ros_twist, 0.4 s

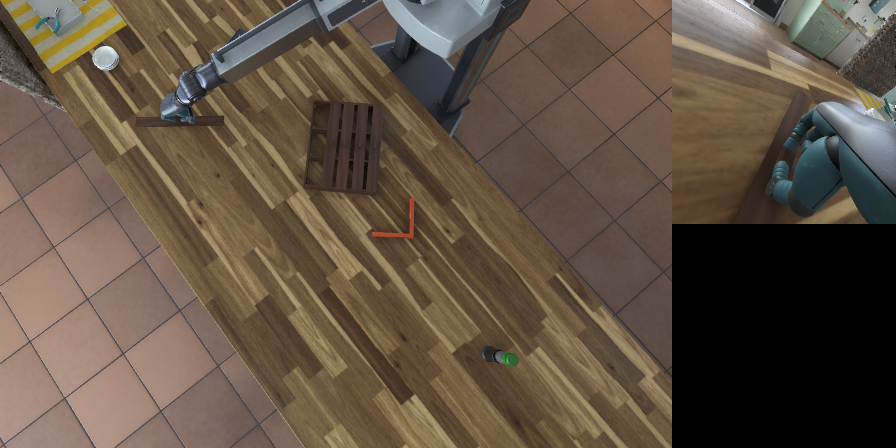R 884 -244 2, 0 0 -100, 79 -61 0, 0, tips 18 33 104, 19 61 105, 7 32 70, -8 28 64, -17 31 57. Base. Camera 850 639 1434, -11 -17 -98, -79 62 -2

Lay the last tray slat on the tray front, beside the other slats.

twist: {linear: {x: 0.000, y: 0.002, z: 0.039}, angular: {x: 0.00, y: 0.00, z: 0.00}}
gripper: {position: 0.000}
thumb: {thumb_x: 0.000, thumb_y: 0.000, thumb_z: 0.000}
index: {index_x: 0.000, index_y: 0.000, index_z: 0.000}
middle: {middle_x: 0.000, middle_y: 0.000, middle_z: 0.000}
ring: {ring_x: 0.000, ring_y: 0.000, ring_z: 0.000}
little: {little_x: 0.000, little_y: 0.000, little_z: 0.000}
cmd_vel: {linear: {x: 0.000, y: 0.000}, angular: {z: 0.000}}
